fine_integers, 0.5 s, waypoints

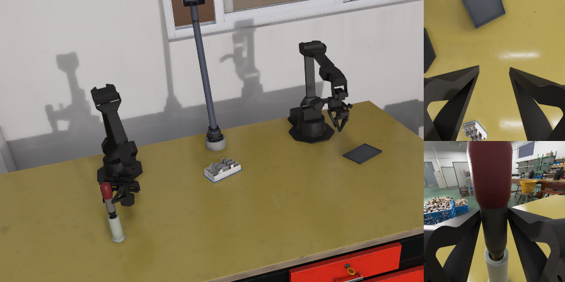R 522 -497 172, 89 -46 -3, -46 -89 0, 31. L 366 446 186, 0 0 -100, 100 -10 0, 40. Camera 1875 -343 1095, -86 15 -49, 23 97 -10
52201,-49731,17164,19827,-4767,19307,3122,36565,44627,18565,23275,21094,-9,3968

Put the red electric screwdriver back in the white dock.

52257,-49727,16012,19737,-4752,19391,2079,36590,44620,18576,23279,21088,-46,3968
